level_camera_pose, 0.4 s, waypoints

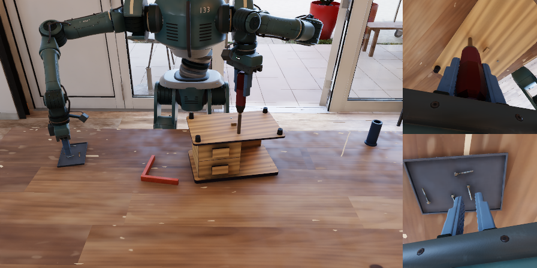R -504 715 1043, 0 100 0, 36 0 -93, 18. L 127 429 953, 1 100 -1, -56 1 83, 31. Base. Camera 753, 0 53 85, 100 0 0
R374679511500600500536500407018 L532607488501600499444501583031 B500500500

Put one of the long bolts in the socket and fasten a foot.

R374683511500600500533500406009 L532601488500600500444500583000
